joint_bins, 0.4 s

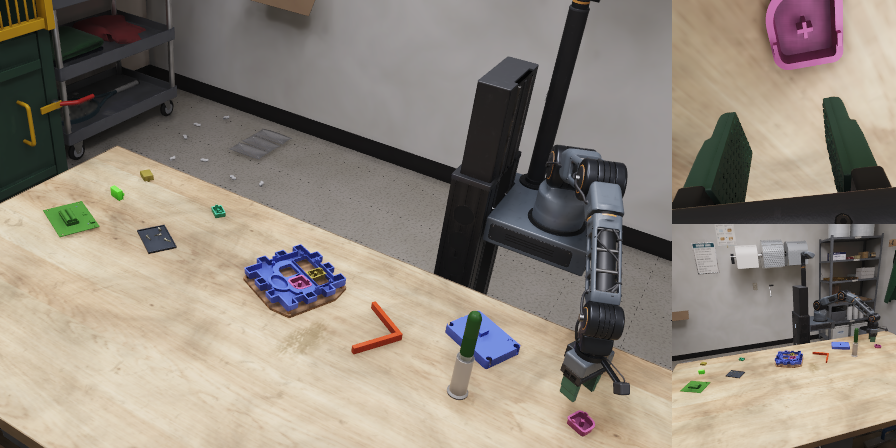R joints 67 60 63 0 57 -42, 286 -546 825, 0 0 -100, -43 -90 0, 51. Torso joints 480. Base. Camera 350 -1846 1964, -39 74 -55, 86 51 8

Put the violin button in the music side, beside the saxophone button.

128 152 87 129 144 127 137 128 128 128 128
